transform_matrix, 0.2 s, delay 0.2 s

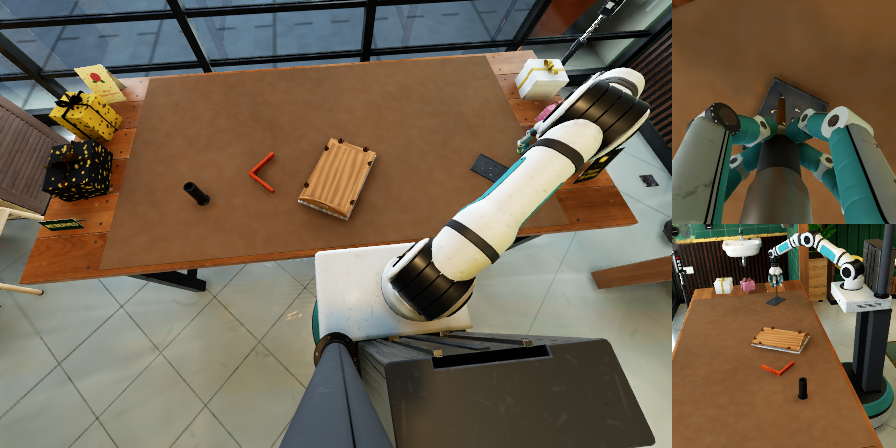R 492 -553 127, 0 0 -100, -34 94 0, 21, tips 0 -22 144, 17 -7 142, 10 13 141, -11 13 142, -20 -8 143. Base. Camera 0 178 837, 38 -4 -93, -10 -100 0
matrix: -0.939 -0.344 0.001 0.492 -0.344 0.939 -0.001 -0.553 -0.001 -0.001 -1.000 0.127; gripper: 0.021; thumb: 0.000 -0.022 0.144; index: 0.017 -0.007 0.142; middle: 0.010 0.013 0.141; ring: -0.011 0.013 0.142; little: -0.020 -0.008 0.143
base: 0.000 0.000 0.000

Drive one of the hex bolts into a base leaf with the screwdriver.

matrix: -0.939 -0.344 0.010 0.490 -0.344 0.939 0.008 -0.554 -0.012 0.005 -1.000 0.118; gripper: 0.007; thumb: -0.003 -0.001 0.131; index: -0.007 -0.007 0.126; middle: 0.002 0.000 0.130; ring: -0.002 -0.006 0.128; little: 0.011 -0.005 0.122
